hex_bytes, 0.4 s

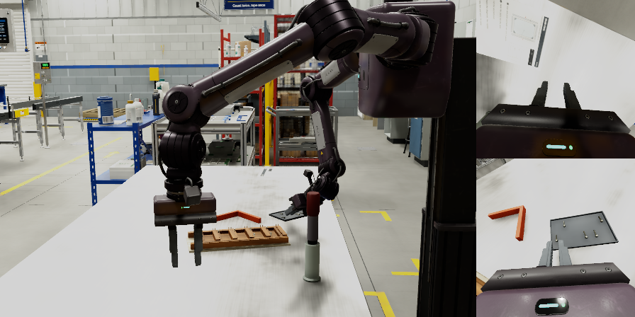R 185 539 1776, -51 58 63, 82 10 57, 11. L -100 360 891, 0 100 0, -98 0 -18, 31. Base. Camera 1336, 0 19 98, 100 1 0

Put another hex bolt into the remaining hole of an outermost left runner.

84881690F8557F77DBE5F800800800800800800B78800800800
